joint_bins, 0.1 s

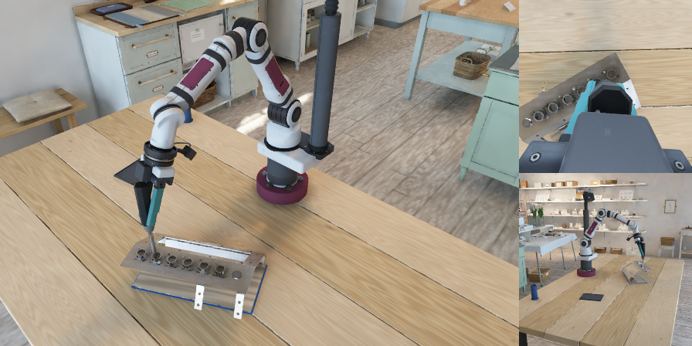R joints -5 25 91 -19 51 1, 507 23 227, 36 -4 -93, -12 -99 -1, 28. Camera 838 678 850, -59 -55 -59, -68 73 0

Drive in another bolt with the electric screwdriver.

128 128 128 128 128 128 0
